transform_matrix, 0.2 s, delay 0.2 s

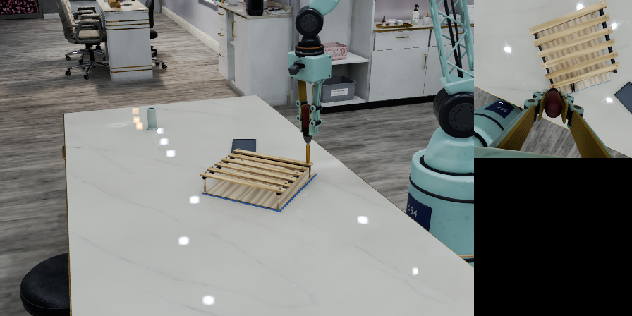R 429 -220 200, -3 0 -100, 30 -95 -1, 32. Base. Camera 1163 1347 786, -27 -88 -38, -95 30 -1
matrix: 0.953 0.302 -0.033 0.429 0.302 -0.953 -0.004 -0.220 -0.033 -0.006 -0.999 0.200; gripper: 0.032
base: 0.000 0.000 0.000

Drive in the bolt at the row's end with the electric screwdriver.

matrix: 0.953 0.301 -0.029 0.429 0.301 -0.954 -0.003 -0.220 -0.029 -0.006 -1.000 0.195; gripper: 0.015
